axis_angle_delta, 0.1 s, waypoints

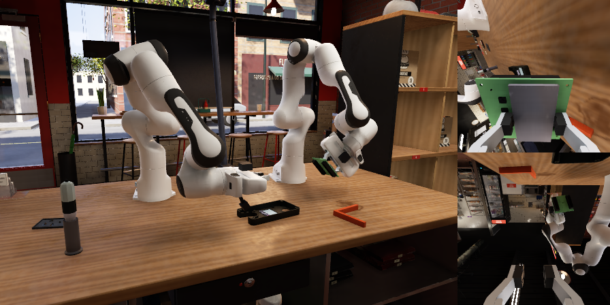R 521 -64 180, 0 100 1, -100 0 -1, 24. L 366 342 145, -1 -79 -61, 18 60 -78, 48. Camera 1410 -541 451, -91 36 -18, 37 93 0

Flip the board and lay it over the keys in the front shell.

right position: 0.0 0.2 0.0; rotation: -0.77 -0.63 0.04 0.5
left position: 7.0 -12.6 1.1; rotation: -0.96 0.22 0.16 17.5; gripper: 3.8
